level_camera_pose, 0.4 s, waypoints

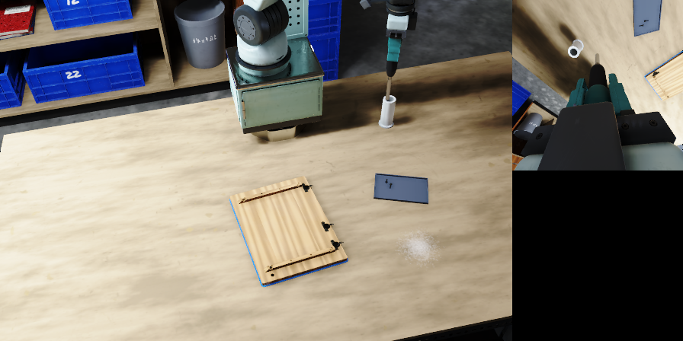R 317 853 1266, 0 100 -1, -25 -1 -97, 36. Camera 1173, -5 71 70, 100 6 0
R579713566500600499475499403036

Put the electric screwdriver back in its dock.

R585718584500600500475500403026
